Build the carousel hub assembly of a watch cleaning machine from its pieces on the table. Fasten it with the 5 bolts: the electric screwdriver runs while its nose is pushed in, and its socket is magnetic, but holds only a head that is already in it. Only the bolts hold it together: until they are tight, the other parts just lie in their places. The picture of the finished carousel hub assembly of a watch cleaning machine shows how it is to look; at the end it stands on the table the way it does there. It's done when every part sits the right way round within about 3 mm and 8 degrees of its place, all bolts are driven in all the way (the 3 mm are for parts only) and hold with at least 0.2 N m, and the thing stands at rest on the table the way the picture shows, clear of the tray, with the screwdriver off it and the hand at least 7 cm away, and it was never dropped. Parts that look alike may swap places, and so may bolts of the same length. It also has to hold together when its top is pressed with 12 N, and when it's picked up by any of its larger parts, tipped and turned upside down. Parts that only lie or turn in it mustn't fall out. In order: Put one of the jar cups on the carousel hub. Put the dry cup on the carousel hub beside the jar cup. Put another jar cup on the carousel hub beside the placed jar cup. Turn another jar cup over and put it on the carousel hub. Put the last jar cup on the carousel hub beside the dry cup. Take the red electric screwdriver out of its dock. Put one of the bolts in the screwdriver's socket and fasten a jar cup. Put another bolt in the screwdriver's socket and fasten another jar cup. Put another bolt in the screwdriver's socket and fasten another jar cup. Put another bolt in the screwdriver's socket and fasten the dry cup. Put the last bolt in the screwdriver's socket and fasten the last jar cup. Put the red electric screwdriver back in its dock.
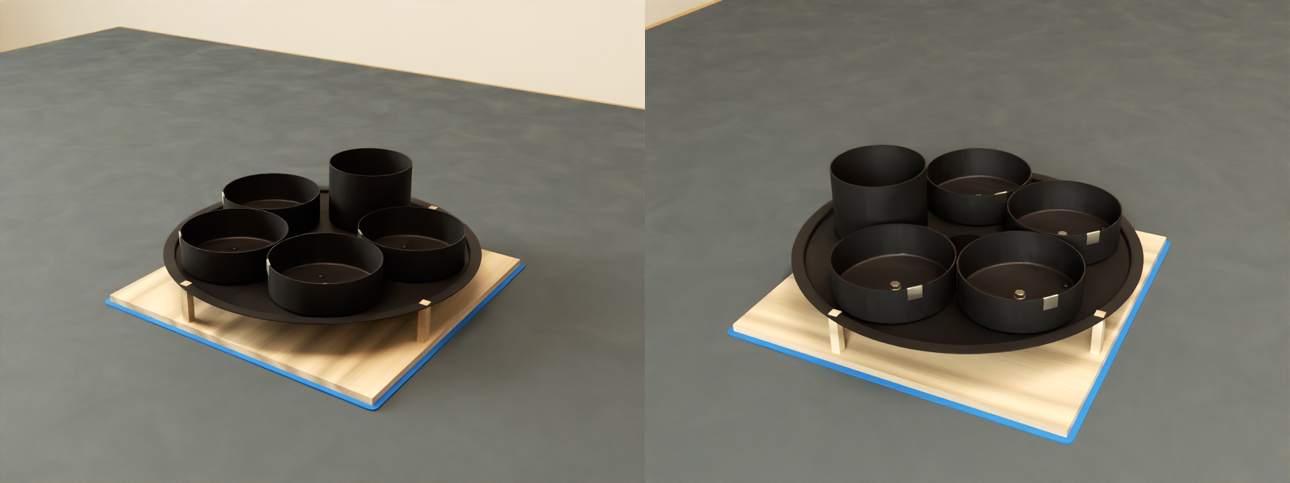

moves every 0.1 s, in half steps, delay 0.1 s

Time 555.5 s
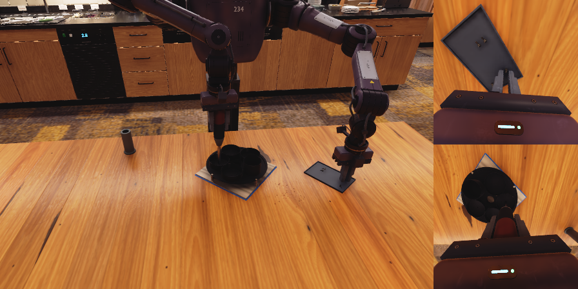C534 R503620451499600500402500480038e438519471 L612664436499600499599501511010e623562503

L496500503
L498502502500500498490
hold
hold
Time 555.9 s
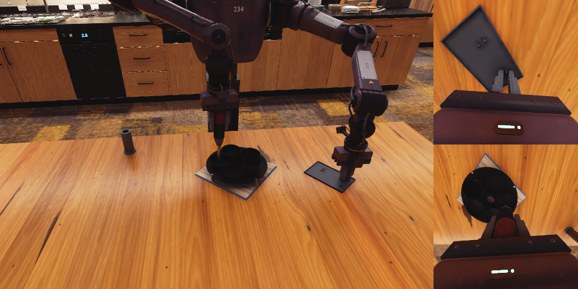C534 R503620451500600500402500480038e438519471 L612664436500600499599500510010e623561502

hold
L498498502
hold
hold
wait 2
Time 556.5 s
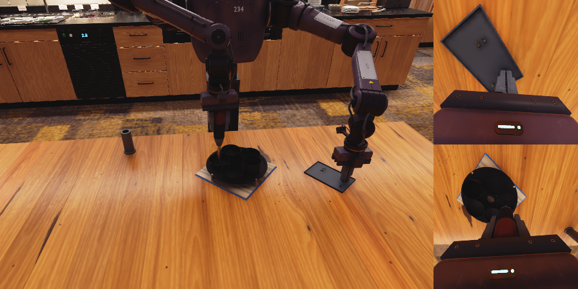C534 R503620451499600500402500480038e438519471 L612664436500600499599500510002e623561502

hold
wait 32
R499496504
hold
hold
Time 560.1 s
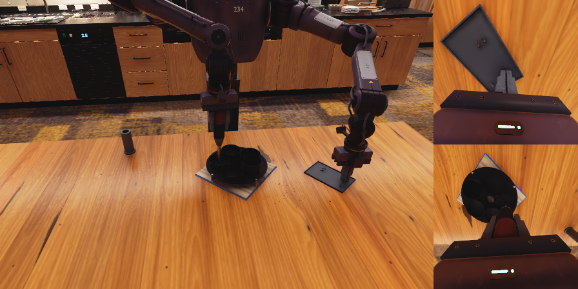C534 R503620452499600500402500480038e438519471 L612664436500600499599500510001e623561502

hold
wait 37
R496498503
hold
R498500502
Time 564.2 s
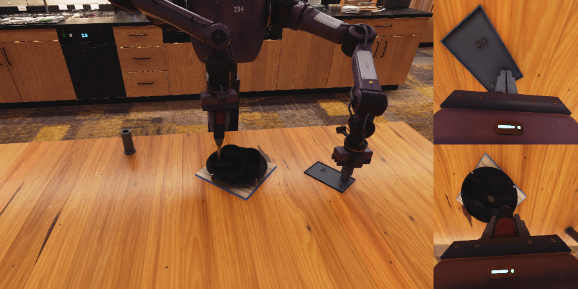C534 R502621452499600500402499480038e438519471 L612664436500600499599500510001e623561502

R498502502
R498502502
R498504502
R498506502
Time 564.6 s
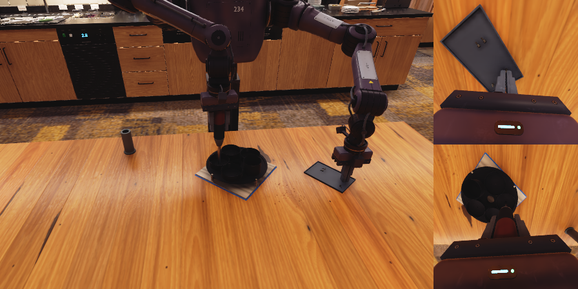C534 R503621452500600500402500480038e438519471 L612664436500600499599500510001e623561502

R498506502 L498496500
R498506502 L498486502500502500500
R498506502 L496472503500504502500
L489454506499516504500
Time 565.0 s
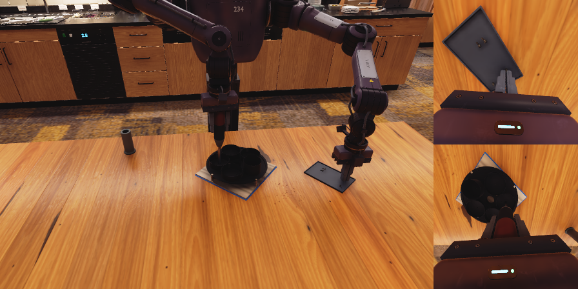C534 R503622452499600500402499480038e439519470 L612662436500600499600500509001e623561503

R496506503 L481438509497534509500
L474448512494550513500
R498506502 L468472513490562516500
L468488513486568516500
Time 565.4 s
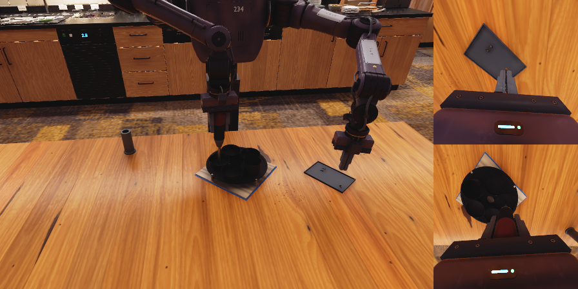C534 R503622452499600500402500480038e439519470 L607652438491600497597508479001e628556507

L468494515484570517500
R496506503 L466496517482570517500
L466494515480568515500
R496506503 L468494515476568514500e511490517
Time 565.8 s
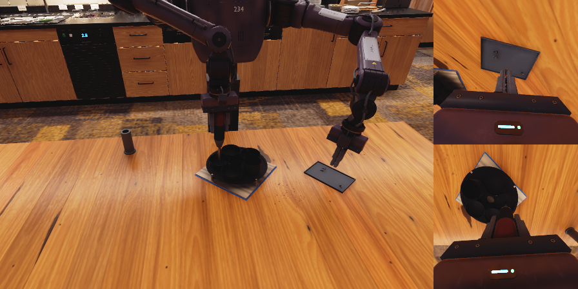C534 R503622452499600500402499480038e439520470 L600651441476597493571512431001e632555513

L468494515474568514500
L470492515472566512500
L468492515469566511500
R498506502 L468492515465564511500
